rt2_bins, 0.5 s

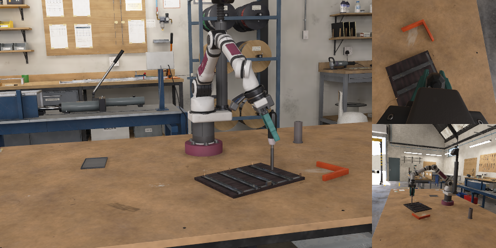R 502 128 167, 6 41 -91, 99 -14 0, 27. Camera 1698 -378 447, -97 17 -18, 18 98 -3

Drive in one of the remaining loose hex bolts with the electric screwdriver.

0 133 123 118 128 130 125 253
